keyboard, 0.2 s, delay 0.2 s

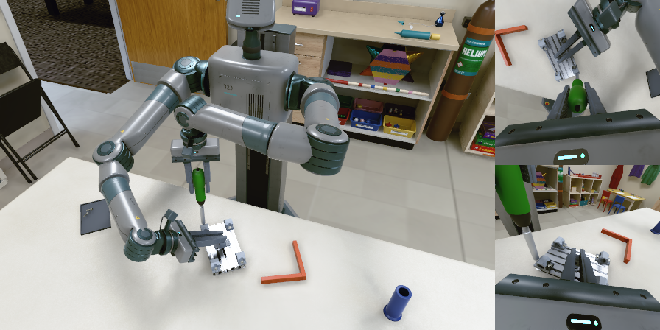R -78 828 675, 75 46 47, 53 0 -85, 10. L -139 691 748, 0 100 0, -100 0 -9, 36. Base. Camera 889, 0 63 78, 100 -1 0

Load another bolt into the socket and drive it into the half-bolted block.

L> a1 r3 x10
